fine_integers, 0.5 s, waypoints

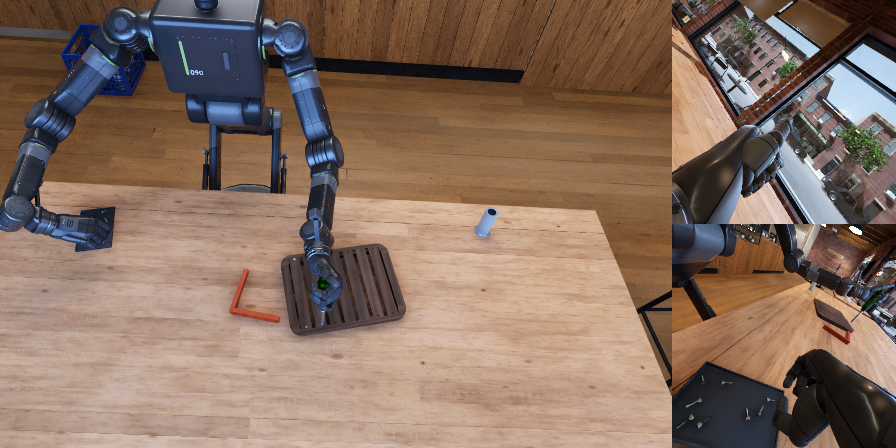R 469 -288 797, -22 8 -97, -9 99 10, 4, tips 17 33 106, 18 61 108, 6 44 74, -10 40 66, -22 39 59. L 747 310 991, 85 -51 11, -49 -86 -16, 0, tips 65 -95 79, 21 -38 73, 5 -34 70, -11 -28 64, -28 -40 73. Base. Camera 1212 330 1881, -61 3 -79, -2 100 6
46870,-28795,79728,1520,-29202,-1316,409,1738,3324,10639,1820,6097,10750,608,4369,7398,-980,4022,6609,-2168,3936,5900,74693,31044,99108,18121,-6656,21157,0,6528,-9453,7926,2142,-3788,7283,502,-3397,6955,-1086,-2847,6383,-2758,-3956,7270,0,0,0

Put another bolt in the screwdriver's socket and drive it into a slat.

46930,-28882,79755,1519,-29206,-1326,300,1756,3294,10655,1827,5996,10743,599,4391,7415,-989,4043,6556,-2138,3942,5858,74497,30840,98508,18142,-6669,21134,0,6405,-9519,7930,2238,-4004,6795,503,-3713,6282,-1112,-3172,5859,-2824,-4067,7235,3,-68,0
